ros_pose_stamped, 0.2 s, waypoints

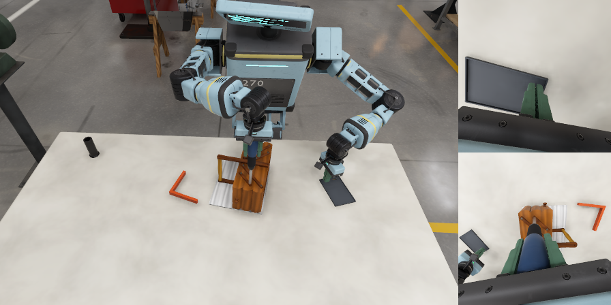R 562 -57 1089, 0 0 -100, 1 -100 0, 34. L 416 285 793, 0 0 -100, -93 -36 0, 2. Base. Camera 1283 -98 1823, -70 -4 -71, -5 100 0
right_pose: {position: {x: 0.5620, y: -0.0570, z: 1.0885}, orientation: {x: -1.000, y: -0.003, z: -0.002, w: 0.001}}
right_gripper: {position: 0.0340}
left_pose: {position: {x: 0.4160, y: 0.2845, z: 0.7925}, orientation: {x: -0.823, y: 0.567, z: 0.000, w: 0.001}}
left_gripper: {position: 0.0017}
base: {forward: 0.0000, left: 0.0000, turn_left: 0.000}

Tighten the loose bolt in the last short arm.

right_pose: {position: {x: 0.5623, y: -0.0572, z: 1.0877}, orientation: {x: -1.000, y: -0.003, z: -0.001, w: 0.008}}
right_gripper: {position: 0.0006}
left_pose: {position: {x: 0.4163, y: 0.2845, z: 0.7928}, orientation: {x: -0.823, y: 0.568, z: 0.000, w: 0.001}}
left_gripper: {position: 0.0001}
base: {forward: 0.0000, left: -0.0003, turn_left: 0.000}
